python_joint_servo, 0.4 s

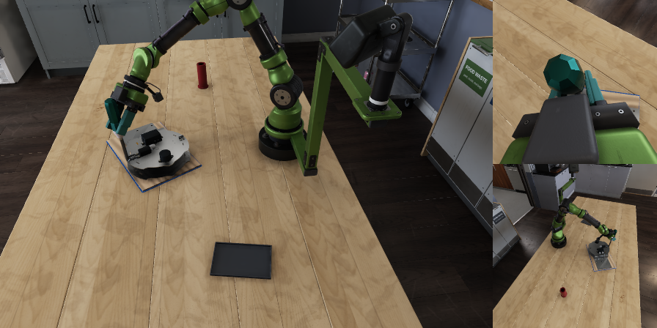R joints 30 25 32 103 29 35 -87, 517 78 179, 48 49 -72, 71 -70 0, 38. Camera 250 957 765, -9 -75 -65, -99 13 0
arm.servo_j([0.522, 0.441, 0.564, 1.796, 0.514, 0.615, -1.521])
arm.gripper.move(0.038)

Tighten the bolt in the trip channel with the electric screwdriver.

arm.servo_j([0.520, 0.447, 0.564, 1.801, 0.515, 0.604, -1.522])
arm.gripper.move(0.028)
